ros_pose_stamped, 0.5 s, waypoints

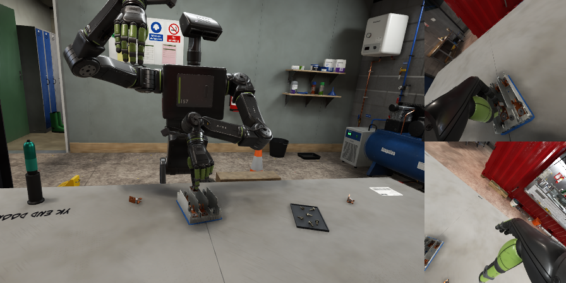R 515 -217 469, 0 0 -100, 100 0 0, 96, tips 15 -12 123, 21 106 124, 4 106 125, -13 107 122, -28 104 102. L 445 -39 75, -1 0 -100, -98 -19 1, 0, tips 15 -37 124, 16 -56 126, 7 -45 65, -10 -42 58, -21 -41 53. Base. Camera 1237 -176 441, -94 22 -25, 21 98 6
right_pose: {position: {x: 0.5152, y: -0.2167, z: 0.4685}, orientation: {x: -0.706, y: -0.708, z: 0.000, w: 0.002}}
right_gripper: {position: 0.0960}
right_thumb: {thumb_x: 0.0149, thumb_y: -0.0119, thumb_z: 0.1231}
right_index: {index_x: 0.0211, index_y: 0.1056, index_z: 0.1242}
right_middle: {middle_x: 0.0039, middle_y: 0.1062, middle_z: 0.1253}
right_ring: {ring_x: -0.0126, ring_y: 0.1067, ring_z: 0.1216}
right_little: {little_x: -0.0282, little_y: 0.1044, little_z: 0.1022}
left_pose: {position: {x: 0.4447, y: -0.0392, z: 0.0752}, orientation: {x: 0.772, y: -0.636, z: -0.004, w: 0.001}}
left_gripper: {position: 0.0000}
left_thumb: {thumb_x: 0.0153, thumb_y: -0.0374, thumb_z: 0.1245}
left_index: {index_x: 0.0162, index_y: -0.0564, index_z: 0.1256}
left_middle: {middle_x: 0.0065, middle_y: -0.0448, middle_z: 0.0652}
left_ring: {ring_x: -0.0099, ring_y: -0.0419, ring_z: 0.0581}
left_little: {little_x: -0.0212, little_y: -0.0408, little_z: 0.0531}
base: {forward: 0.0000, left: 0.0000, turn_left: 0.000}

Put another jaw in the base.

right_pose: {position: {x: 0.5151, y: -0.2167, z: 0.4685}, orientation: {x: -0.706, y: -0.708, z: 0.000, w: 0.002}}
left_pose: {position: {x: 0.4442, y: -0.0398, z: 0.0441}, orientation: {x: 0.779, y: -0.627, z: 0.000, w: 0.001}}
left_gripper: {position: 0.0003}
left_thumb: {thumb_x: 0.0173, thumb_y: -0.0444, thumb_z: 0.1225}
left_index: {index_x: 0.0173, index_y: -0.0493, index_z: 0.1234}
left_middle: {middle_x: 0.0065, middle_y: -0.0447, middle_z: 0.0650}
left_ring: {ring_x: -0.0106, ring_y: -0.0415, ring_z: 0.0583}
left_little: {little_x: -0.0207, little_y: -0.0400, little_z: 0.0537}
base: {forward: -0.0001, left: 0.0002, turn_left: 0.000}
